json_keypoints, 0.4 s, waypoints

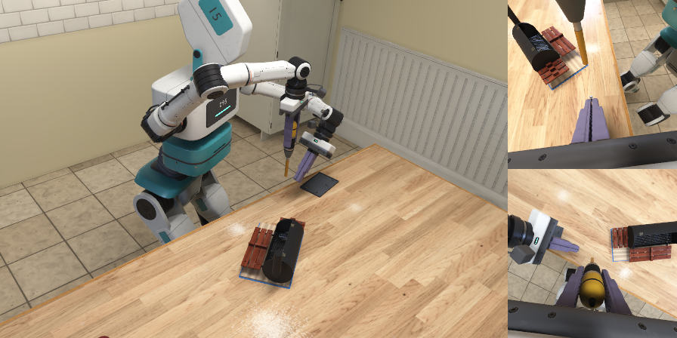R 425 -12 299, 1 -1 -100, 0 -100 1, 36. L 446 57 112, -19 -58 -79, -95 31 0, 2. Base. Camera 935 -1310 1094, -37 75 -55, 88 48 6
{"right": {"points": [424.2, -11.5, 419.2, 424.9, 15.6, 299.0, 425.1, -40.3, 299.4]}, "left": {"points": [469.1, 127.0, 206.8, 435.9, 60.8, 111.8, 456.6, 54.1, 111.7]}, "base": [0.0, 0.0, 0.000]}

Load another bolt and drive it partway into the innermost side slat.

{"right": {"points": [423.3, -11.0, 410.4, 423.8, 11.3, 290.3, 423.9, -34.7, 290.5]}, "left": {"points": [445.7, 121.1, 198.3, 426.5, 32.3, 119.3, 446.9, 30.2, 119.3]}}
